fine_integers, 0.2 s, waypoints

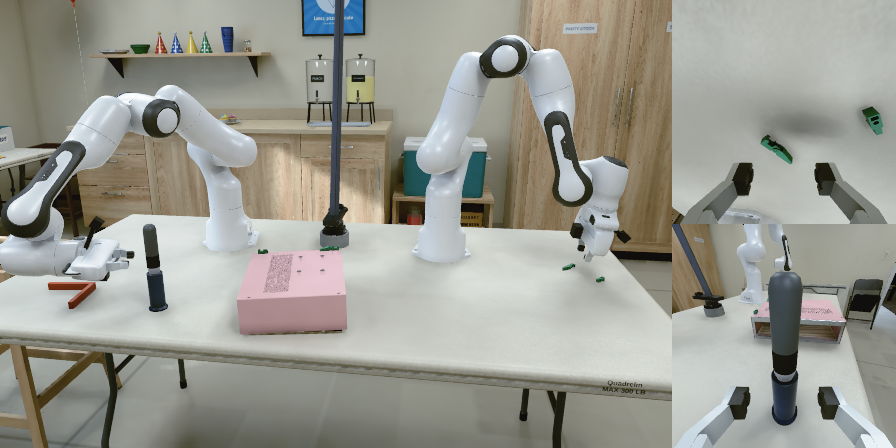R 578 -426 138, -33 94 -9, 94 33 0, 59. L 134 773 60, -11 -14 -98, 99 5 -12, 54. Camera 1748 317 617, -94 -17 -29, -17 99 -1
57780,-42628,13813,-10097,-14219,-9272,5916,13422,77292,5954,21316,22639,-2810,5353

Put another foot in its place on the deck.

57786,-42608,13816,-10095,-14218,-9270,5916,13316,77105,5849,19674,24360,-2729,5353
